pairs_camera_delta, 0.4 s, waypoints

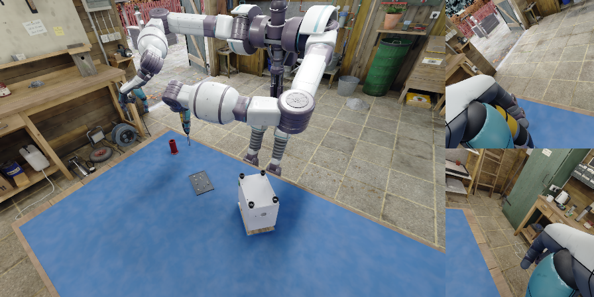R -443 -201 1043, -4 79 61, -100 -1 -5, 54, tips 22 4 153, 22 104 153, 8 54 92. L -180 -112 1031, 5 77 63, 24 61 -76, 27, tips 22 -33 153, 34 -79 155, 9 -81 155. Base. Camera 843, -5 -77 -64

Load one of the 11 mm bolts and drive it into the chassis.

R: position x=+73 y=+69 z=+5 rotation rx=+0.7 ry=+2.2 rz=+1.0 grip=-24 thumb thumb_x=+2 thumb_y=+18 thumb_z=-17 index index_x=+3 index_y=-17 index_z=-18 middle middle_x=+0 middle_y=+0 middle_z=+0 | L: position x=+38 y=+0 z=-65 rotation rx=+0.1 ry=+0.1 rz=-0.4 grip=-15 thumb thumb_x=+3 thumb_y=-28 thumb_z=-9 index index_x=-2 index_y=+15 index_z=-5 middle middle_x=-1 middle_y=+17 middle_z=-7 | base forward=+0 left=-1 turn_left=+0.0
